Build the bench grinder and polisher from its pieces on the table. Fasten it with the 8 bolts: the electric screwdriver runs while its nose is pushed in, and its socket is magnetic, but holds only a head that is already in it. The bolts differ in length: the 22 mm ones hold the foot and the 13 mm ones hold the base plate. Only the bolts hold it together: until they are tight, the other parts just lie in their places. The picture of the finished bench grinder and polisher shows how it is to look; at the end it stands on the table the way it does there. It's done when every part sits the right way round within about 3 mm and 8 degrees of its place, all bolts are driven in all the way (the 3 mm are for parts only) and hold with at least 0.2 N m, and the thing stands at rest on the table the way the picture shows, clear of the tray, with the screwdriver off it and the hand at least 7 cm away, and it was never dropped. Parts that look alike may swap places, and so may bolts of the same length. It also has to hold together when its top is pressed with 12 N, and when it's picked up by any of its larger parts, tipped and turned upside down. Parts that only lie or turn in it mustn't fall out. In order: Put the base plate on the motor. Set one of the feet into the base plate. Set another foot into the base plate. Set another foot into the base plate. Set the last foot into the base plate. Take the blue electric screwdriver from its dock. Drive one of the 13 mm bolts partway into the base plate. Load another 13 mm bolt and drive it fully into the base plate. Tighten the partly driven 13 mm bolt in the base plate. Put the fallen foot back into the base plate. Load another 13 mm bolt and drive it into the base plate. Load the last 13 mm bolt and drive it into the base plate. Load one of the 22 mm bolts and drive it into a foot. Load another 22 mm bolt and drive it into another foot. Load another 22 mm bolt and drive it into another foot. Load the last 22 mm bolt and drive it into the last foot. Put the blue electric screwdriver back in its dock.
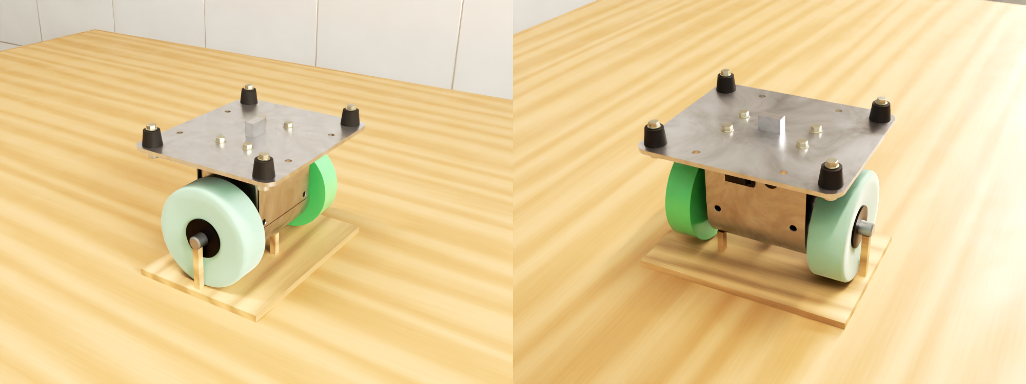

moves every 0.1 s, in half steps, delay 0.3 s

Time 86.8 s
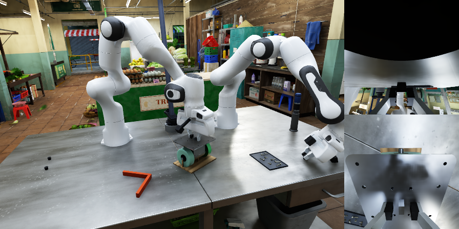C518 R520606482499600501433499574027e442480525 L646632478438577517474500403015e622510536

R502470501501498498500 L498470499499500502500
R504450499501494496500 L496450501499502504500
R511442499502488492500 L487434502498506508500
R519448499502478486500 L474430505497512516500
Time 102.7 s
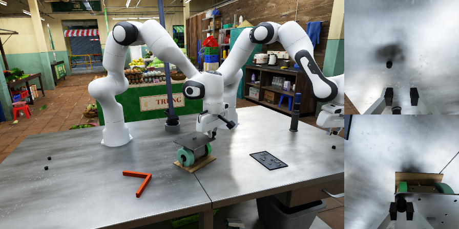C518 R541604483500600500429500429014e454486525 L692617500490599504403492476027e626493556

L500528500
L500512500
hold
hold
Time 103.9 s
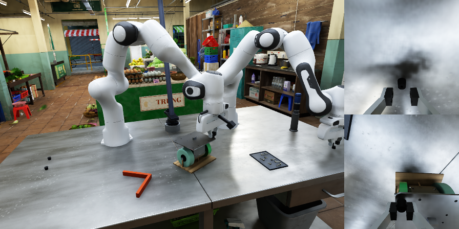C518 R541604483500600500429500429014e454486525 L697631500500600500403500474027e631500552

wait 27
R500502500 L500502500
R500504500 L501506498
R500506500 L501510498
R500506500 L500512500
L500512500
R500502500 L500512500
L500508500
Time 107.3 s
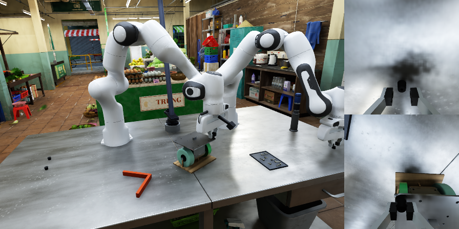C518 R541605483500600500429500429014e454487525 L697632500500600500403500474027e631501552

L500506500
hold
hold
L500500500500500500473
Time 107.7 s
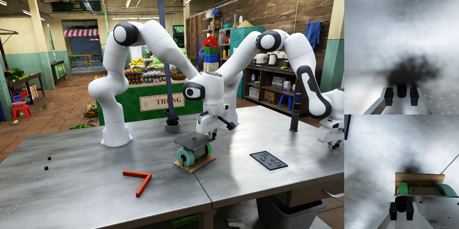C518 R541605483500600500429500429014e454487525 L697634500500600500403500474027e632502551

hold
hold
hold
hold
hold
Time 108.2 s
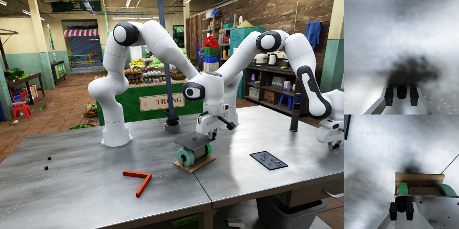C518 R541605483500600500429500429014e454487525 L697634500500600500403500474020e632502551

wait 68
R500500500500500500514
R500500500500500500513
hold
hold
L500498500
R500492500 L500490500
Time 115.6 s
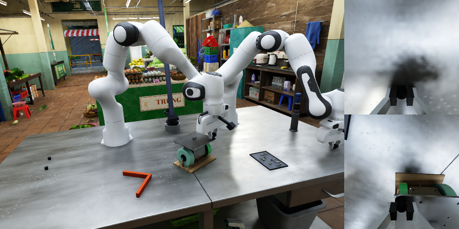C518 R541605483500600500429500429015e454487525 L697634500500600500403500474014e632502551

R500480500 L500480500
R492460498500498500500 L496460499
R481448494499496502500 L489444501
R451456483499494504500 L467432499
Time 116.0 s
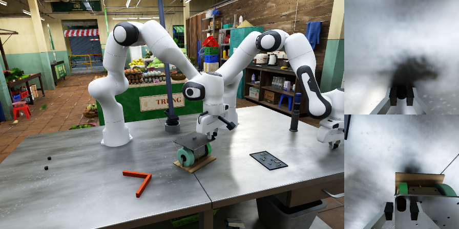C518 R541605483500600500429500429027e454487525 L697634500500600500403500474014e632502551

R419480476500490508500 L439438501
R403498469499488510500 L415456500
R403504469499486510500 L403474505
R399510468499484510500 L397486503
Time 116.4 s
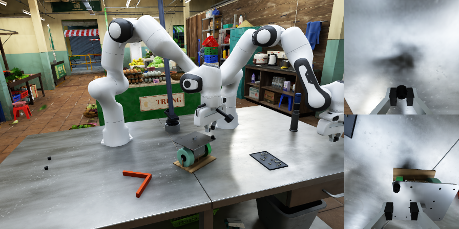C518 R536596481499600499431498427027e447482528 L694623500500600500403500474014e626494555

R399510468499486510500 L398484499
R399508468499486510500 L397486497
R401508469499486510500 L396486492
R399508466499488512500 L397486488
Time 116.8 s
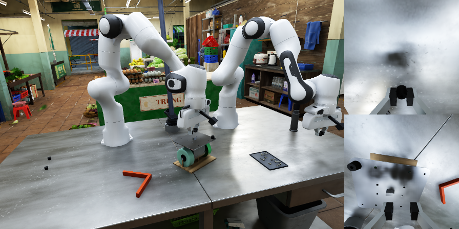C518 R515596475492600498440493420027e438477529 L675616501501600499403500474014e615485560

R400510466500488513500 L398486484
R400510464501486511500 L401486483
R400512464501486511500 L399488483
R402510465499486510500 L399486481
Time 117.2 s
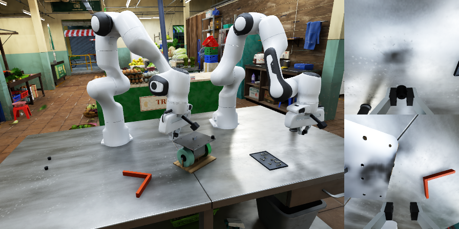C518 R494598468485599496449489415027e430475530 L652613499500600500403500474014e605479564

R402510465501488511500 L398486478
R403508463501488511500 L398486478
R403510461501488511500 L397490482
R403512463501486511500 L399488483
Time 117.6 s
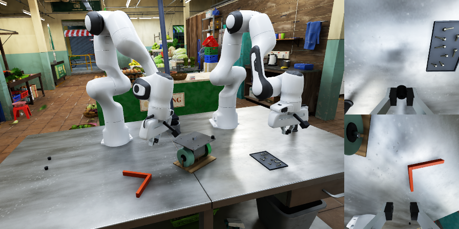C518 R472600460478597494460486410027e425473530 L631610495500600500404500474014e597476568

R401512462501486511500 L398486484
R400512464501488511500 L398484486
R401512469500488513500 L398486491
R399512476500488513500 L400484493
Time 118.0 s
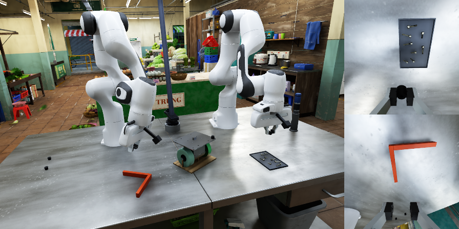C518 R451602452472596493470484406027e421473528 L609607491500600500404500474014e590474570

R397510480503486511500 L400484500
R396512486503486511500 L399482503
R397512490503488511500 L398482507
R394512498503488511500 L399482512501500502500
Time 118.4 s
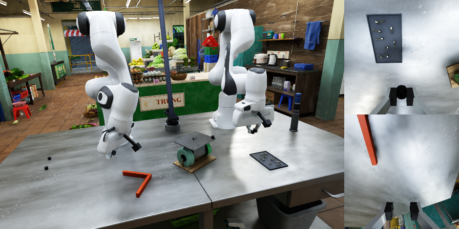C518 R430605445465593491481483403027e417474525 L587604489500600500403500474014e585473573

R395510502503488511500 L400482514
R397512511503488511500 L401482519
R397512517503488511500 L401484525
R399512524503488511500 L402484529
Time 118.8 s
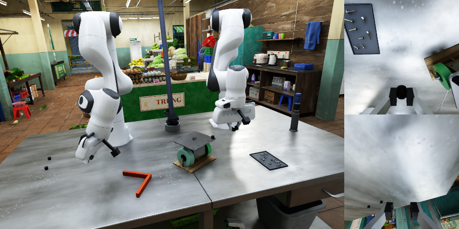C518 R407607443458590489493485401027e414474523 L565600491500600500404500474014e580472577

R401512531505488512500 L401484531
R403512540505488512500 L403490532
R405512547505488512500 L410500530
R411512555505488512500 L435524522
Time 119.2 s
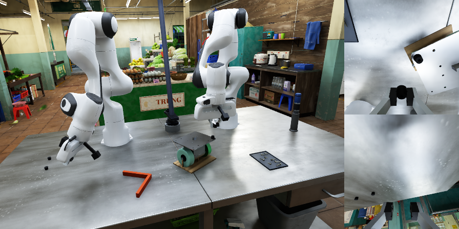C518 R385610446452587487504487401027e409475521 L544596496499600500404499473014e576472581

R415512560507490512500e487502494 L465546513
R419512564507490512500 L486546504
R422514565507490512500 L496532501
R424522565505490512500 L500516500
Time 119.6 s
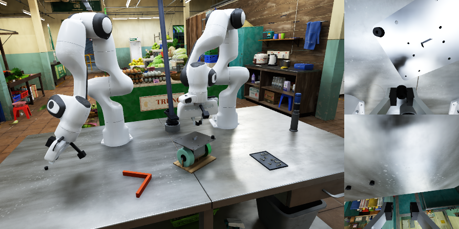C518 R365612456446583485514491401027e404475520 L525597502500600500404500474014e573472579

R430534561505490510500
R450550542506494508500
R475560522505498506500
R491552508
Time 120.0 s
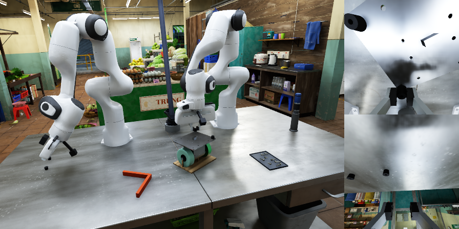C518 R349616470441579483523497403027e401477517 L523604503499600500404499474014e573474572

R498534501
R501516498
hold
hold
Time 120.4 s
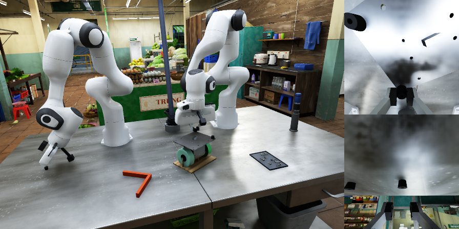C518 R341627477438577483526500403027e400484503 L523604503499600500403499474014e573474572

hold
hold
hold
hold
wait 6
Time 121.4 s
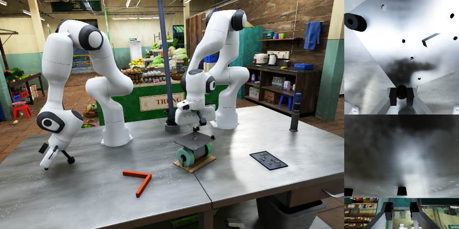C518 R341629476438577484526500403027e400486501 L523604503499600500404499474014e573474572

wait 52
R500506500 L501502498
R500514500 L501506498
R500518500 L501506498
R501516498 L501504498
R501510498 L500504500
R500506500
hold
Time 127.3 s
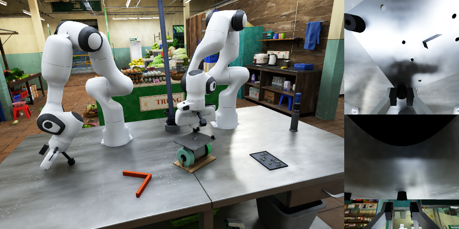C518 R341631476438577484526500403027e399488499 L524605502499600500403499474014e573474571

hold
R500500500500500500473
hold
hold
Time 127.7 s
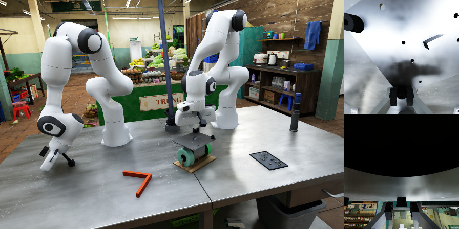C518 R341633476438577484526500403027e399489497 L524606502499600500403499474014e573475570

hold
hold
hold
hold
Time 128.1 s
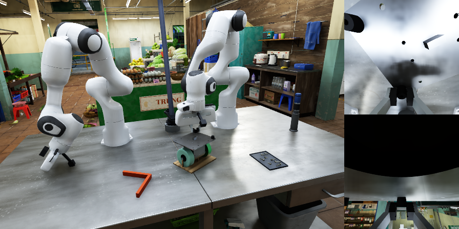C518 R341633476438577484526500403015e399489497 L524606502499600500403499474014e573475570

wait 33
L500500500500500500514
L500500500500500500512
hold
hold
hold
hold
R500496500 L500496500
R500486500 L500486500
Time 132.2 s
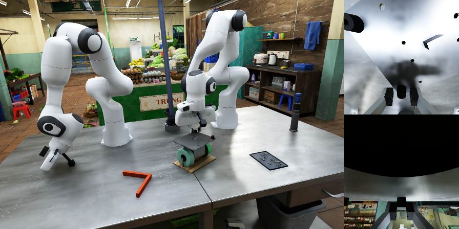C518 R341633476438577484526500403015e399489497 L524606502499600500403499474026e573475570

R501470498 L497470497499500502500
R503452497501500498500 L492452491498500508500
R514438487502500494500 L482444482495500515500
R531434474502500486500 L470452468493500523500
R543442461504500478500e515466563 L464466460491500529500
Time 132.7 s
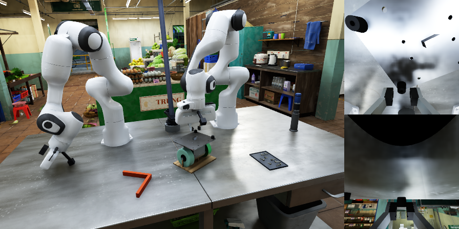C518 R341629476438577484526500403015e400486500 L523603502498600500404498474026e573474573

R547460455505500476500 L467478463493500529500
R549474456505500476500 L470486468493500525500
R549478456504500478500 L471490471493500523500
R549478454505500476500 L471488471493500525500
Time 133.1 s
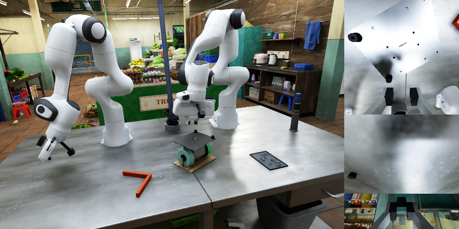C518 R347616471446583486526500403015e402478514 L518593496482598495405482474026e573473578

R551478455505500476500 L472488469493500525500
R555478456505500476500 L470488468493500525500
R558476459505500475500 L468486468494498527500
R561476462508500473500 L465484469493498529500
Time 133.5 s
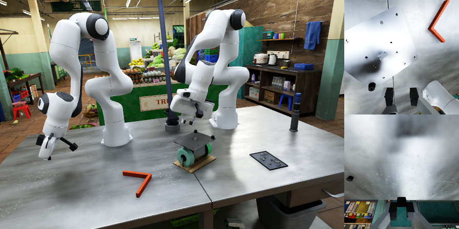C518 R357611461461591490526501403015e402475522 L512590490464593491410463476026e572474575

R572474463509500471500 L462480468491500531500
R584472462510500467500 L458474465490500533500
R592468465509500463500 L454472464491500537500
R596466470509500463500 L454470465491500537500
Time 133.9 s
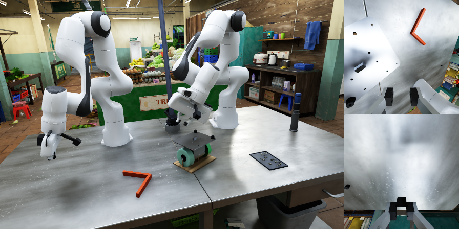C518 R370606452479598494526500403015e402473528 L505587483447583486420445478026e572475569

R599466477509500463500 L453470467491500537500
R599466483511500464500 L454470465491500537500
R601468490511500462500 L455474462491500539500
R601468497511502462500 L456474460489500538500
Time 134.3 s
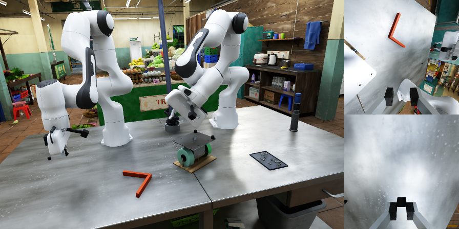C518 R388600445504600501526500403015e404472531 L495581475427566481436425483026e573477563

R601468503511502464500 L456476460491500537500
R600466509511500464500 L454476459491500537500
R596468514511500464500 L451482462493500531500
R597468518509500461500 L446490470495500524500
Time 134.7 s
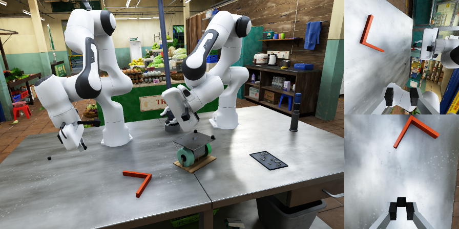C518 R410593443530595508526500403015e405472532 L485576467412542477459409489026e574481554

R598468523509500461500 L452496479496500513500
R596468526511500464500 L465504490498500506500e497522474
R595468532513502464500 L482504497
R592468534511500464500
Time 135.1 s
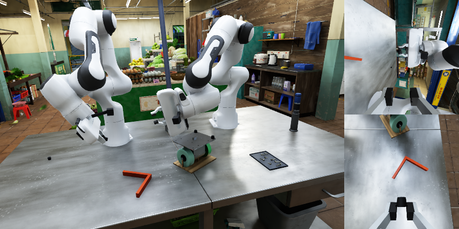C518 R432586446554583514526500404015e405472534 L475572459405520475480402494026e574488544

R581472530510500467500
R567476526508500473500
R547484518506502481500
R530490513504502487500 L498500499
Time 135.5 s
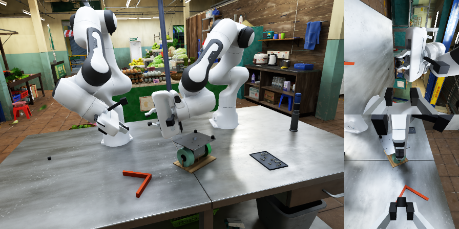C518 R453579452574564520526500403015e406471535 L470572458405518475483402495026e574491541

R513496506504500493500
hold
hold
hold
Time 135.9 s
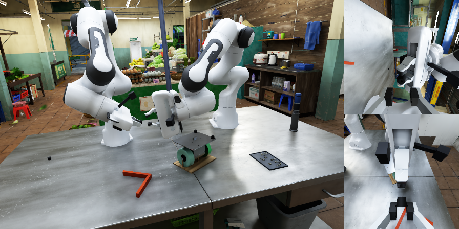C518 R464575456583551522526499403015e406471535 L470572458405518475483402495026e574491541

R500500500
hold
hold
hold
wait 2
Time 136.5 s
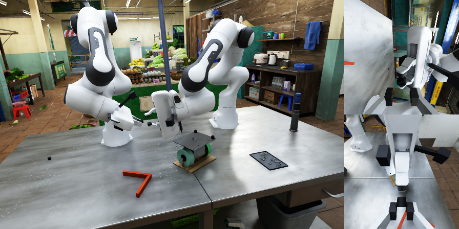C518 R464575456583550523526500403015e406471535 L470572458405518475483402495026e574491541

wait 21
L494500500
L488500499499498502500
L482502497
L483502495
L485502495
L487502496
L492502498
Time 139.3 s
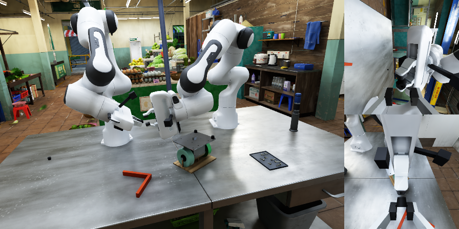C518 R464575456583551523526500403015e406471535 L468572457405517474484401495026e573492540

L496500499
hold
hold
L500500500500498500473
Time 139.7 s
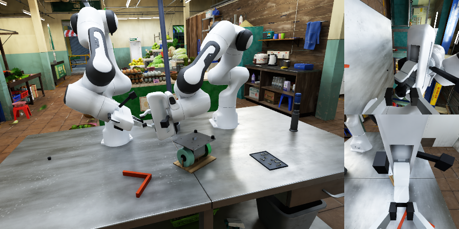C518 R464575456583550523526500403015e406471535 L465573457405517475484401495026e571494538

hold
hold
hold
hold
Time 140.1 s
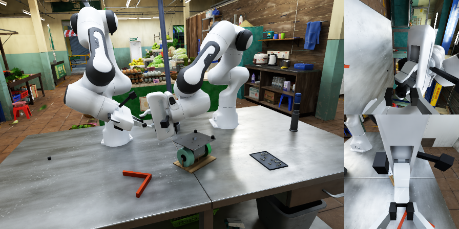C518 R464575456583550522526500403015e406471535 L465573456405517474484401495019e571494538

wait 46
R500500500500500500514
R500500500500500500512
hold
hold
hold
R492498498 L508498502
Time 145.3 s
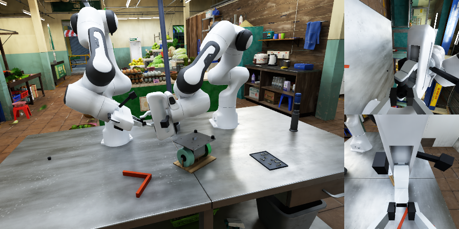C518 R464575456583550522526500403027e406471535 L465573456405517474484401495014e571494538

R482496497 L517498505
R464494489 L528502510501502490500
R446492484499500502500 L535508517506502479500
R425498480499500510500 L536512521509500469500
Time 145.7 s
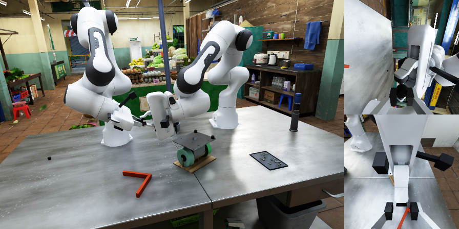C518 R464575456583551523526500403027e406471535 L465573457405517474484401495014e572494539

R410506480501500517500 L531518522508500465500
R404518478501500525500 L525520522509500463500
R403526475501500532500 L525522520509500463500
R402530477500498534500 L525520520509500463500
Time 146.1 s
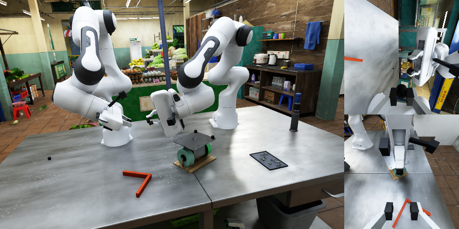C518 R453573453582553522526500403027e404471536 L472574460408530475471405492014e572489544

R400532477500500535500 L525522520509500461500
R400534479498500535500 L525520520509498463500
R401534483497500537500 L525518520509498463500
R398532491497502537500 L527520521509500463500
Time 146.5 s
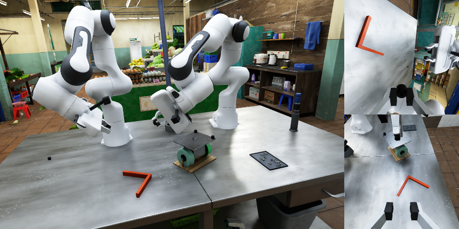C518 R432578448569568523525506403027e404472533 L478578464419555478447416486014e570485550

R397530495497502537500 L527518521509500463500
R397532503497502537500 L527520521509500463500
R400534508497502537500 L525520522509500463500
R399534516496502536500 L527520523508500465500
